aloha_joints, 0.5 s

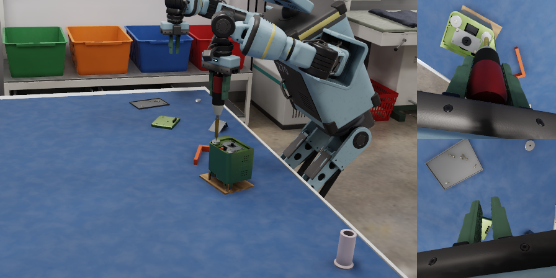R joints 133 55 -87 103 -80 101 -41, 501 -301 241, 1 -1 -100, -100 0 -1, 14. L joints 138 55 -89 72 -85 108 -132, 564 446 290, 0 0 -100, 50 -87 0, 37. Torso joints 363. Base. Camera 1136 2005 807, -31 -88 -37, -95 31 5
[2.406, 0.958, -1.546, 1.256, -1.487, 1.892, -2.306, 0.34, 2.324, 0.959, -1.521, 1.797, -1.394, 1.769, -0.714, 0.13, 0.363, 0.000, 0.000, 0.000]

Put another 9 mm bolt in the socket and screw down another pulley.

[2.383, 0.971, -1.547, 1.276, -1.492, 1.869, -2.300, 0.00, 2.323, 0.958, -1.521, 1.795, -1.395, 1.769, -0.714, 0.13, 0.363, 0.000, 0.000, 0.000]
